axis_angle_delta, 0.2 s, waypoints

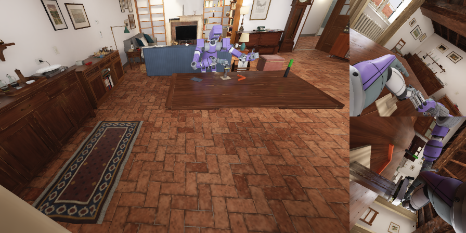R 530 145 938, 97 23 -7, -23 97 2, 7, tips 15 33 124, 15 64 125, 7 45 63, -10 43 56. L 522 293 1019, -27 -95 -13, -96 28 -2, 24, tips 15 -20 124, 15 -74 125, 6 -44 75, -10 -40 66. Base. Camera 2536 -363 1571, -80 -9 -59, -7 100 -5

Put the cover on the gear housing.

right position: 0.0 0.0 -0.1; rotation: 0.36 -0.45 -0.81 0.1; gripper: 0.0; thumb: 0.1 1.2 -0.4; index: 0.2 -1.2 -0.4; middle: 0.0 0.0 0.1; ring: 0.0 0.0 0.0
left position: 0.0 0.0 0.0; rotation: -0.68 -0.72 0.15 0.3; gripper: 2.5; thumb: 0.0 0.0 0.0; index: 0.0 0.0 0.0; middle: 0.0 0.0 0.1; ring: 0.0 0.0 0.0
base: 0.0 0.0 0.0
